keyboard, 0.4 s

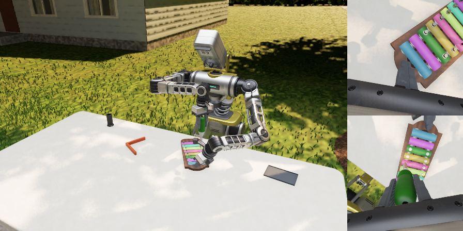R 143 650 1233, 0 100 0, -86 0 -51, 36. L 108 805 1087, -37 84 38, 72 0 69, 0. Base. Camera 835, -1 43 90, 100 2 0

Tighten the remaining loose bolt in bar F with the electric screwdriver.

R> f12 x10
